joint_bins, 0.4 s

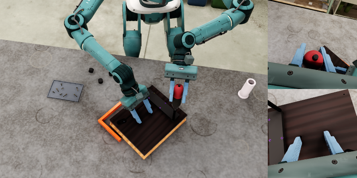R joints 78 36 -85 75 -99 50 0, 646 -142 826, 46 37 -81, 63 -78 0, 56. L joints 94 10 -89 73 -138 58 61, 682 -35 1001, 83 -20 -52, -26 -97 -4, 33. Torso joints 295. Base. Camera 1154 -239 1830, -54 6 -84, 10 100 0

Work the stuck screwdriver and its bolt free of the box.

128 128 128 128 128 128 128 130 129 121 126 123 126 131 127 22 128 128 128 128
